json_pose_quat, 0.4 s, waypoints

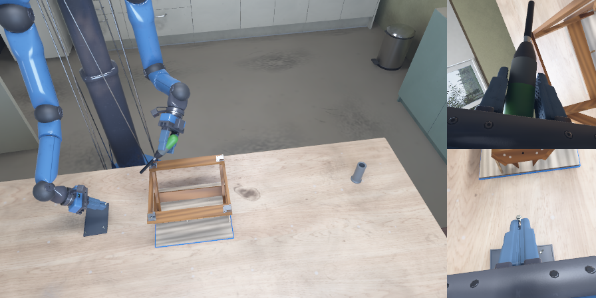R 515 -201 888, 15 67 -72, 97 -25 -3, 2. L 553 94 1105, 63 -58 -52, -10 60 -79, 38. Base. Camera 1428 -93 2051, -60 29 -74, 46 89 -3
{"right": {"position": [0.515, -0.201, 0.888], "rotation": [0.239, -0.738, -0.563, -0.286], "gripper": 0.002}, "left": {"position": [0.553, 0.094, 1.105], "rotation": [0.281, -0.194, 0.849, -0.404], "gripper": 0.038}, "base": [0.000, 0.000, 0.000]}

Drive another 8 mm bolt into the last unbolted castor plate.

{"right": {"position": [0.530, -0.167, 0.936], "rotation": [0.393, -0.762, -0.345, -0.382], "gripper": 0.000}, "left": {"position": [0.550, 0.073, 1.103], "rotation": [0.264, -0.229, 0.831, -0.434], "gripper": 0.029}}
